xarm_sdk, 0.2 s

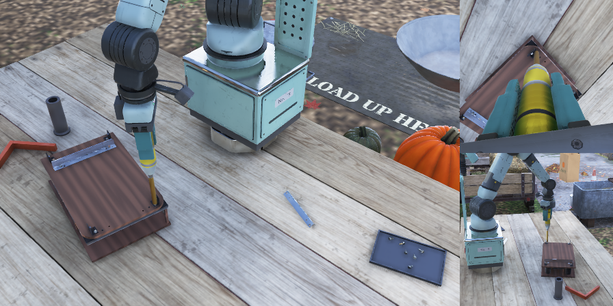R 398 87 247, 0 1 -100, 73 68 0, 35. Camera 835 708 871, -56 -51 -66, -67 75 -1
arm.set_servo_cartesian([398.5, 87.4, 246.8, 179.9, -0.4, 133.2])
arm.set_gripper_position(315)

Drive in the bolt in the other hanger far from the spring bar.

arm.set_servo_cartesian([398.5, 87.4, 247.6, 179.9, -0.4, 133.2])
arm.set_gripper_position(0)
